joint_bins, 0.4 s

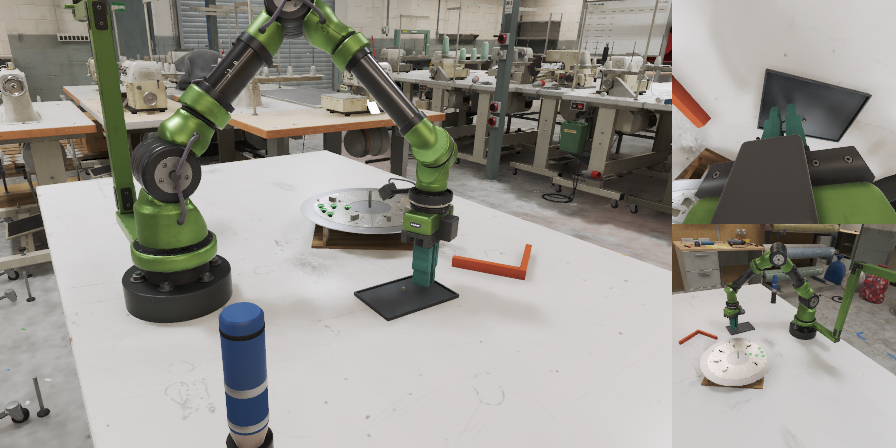R joints 0 38 -37 108 17 53 0, 358 -197 27, 0 0 -100, -92 -39 0, 10. Camera -172 -743 401, 51 79 -35, 84 -54 1

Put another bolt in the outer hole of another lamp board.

125 134 124 128 138 125 150 0
